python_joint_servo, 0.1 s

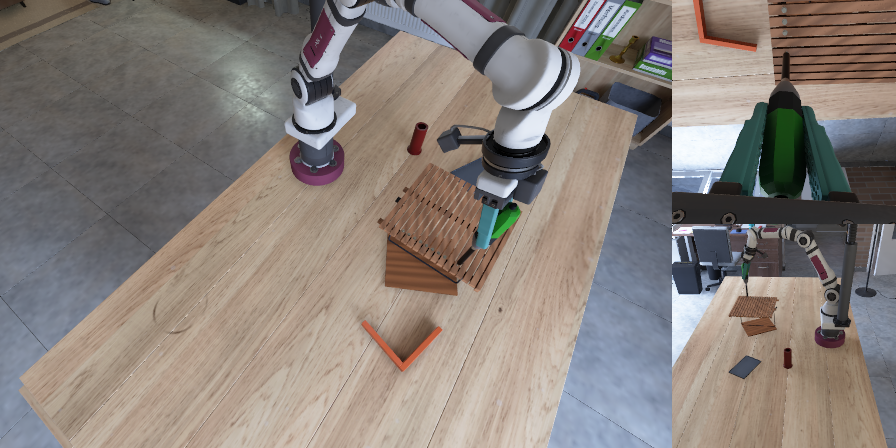R joints 20 26 70 -19 79 -33, 486 -164 310, 29 -5 -96, 18 98 0, 31. Camera 410 -489 725, -28 41 -87, 82 57 0
arm.servo_j([0.350, 0.461, 1.227, -0.331, 1.372, -0.576])
arm.gripper.move(0.031)

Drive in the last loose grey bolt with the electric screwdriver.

arm.servo_j([0.350, 0.460, 1.234, -0.328, 1.363, -0.573])
arm.gripper.move(0.000)
